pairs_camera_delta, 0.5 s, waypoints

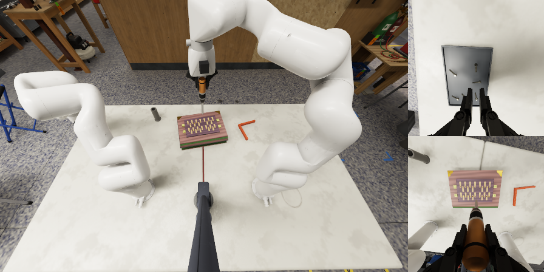R -8 -230 596, 0 54 84, 98 -16 10, 31. L -731 -54 894, 0 53 85, 97 -21 13, 12. Camera 794, 0 -53 -85

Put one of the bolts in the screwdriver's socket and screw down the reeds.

R: position x=+0 y=+0 z=-1 grip=-31 | L: position x=-6 y=-4 z=+40
